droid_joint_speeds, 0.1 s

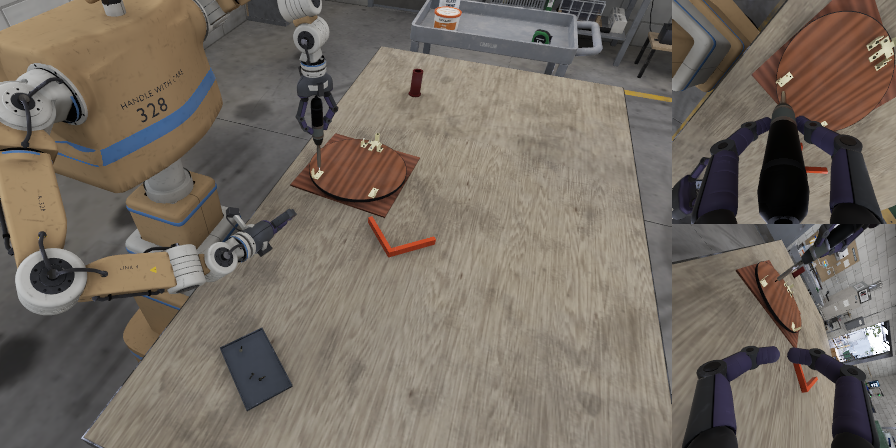R joints 50 44 -83 98 -11 17 82, 396 -42 104, 20 94 -27, 59 11 80, 7, tips 0 -13 130, 0 11 130. L joints 126 27 -120 118 -63 18 47, 364 209 197, 5 -2 -100, 65 76 2, 23, tips 0 20 146, 0 -20 146. Torso joints 474. Base. Camera 762 -677 824, -25 65 -71, 93 37 1

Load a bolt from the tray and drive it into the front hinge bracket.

[0.72, 0.13, -0.41, -0.16, -0.61, 0.29, -1.30, 0.93, 0.000, 0.000, 0.000, 0.000, 0.000, 0.000, -0.03, 0.17, -0.12, 0.14, -0.02, -0.14, -0.29, 0.93, 0.000, 0.000, 0.000, 0.000, 0.000, 0.000, 0.000, 0.000, 0.000, 0.00]
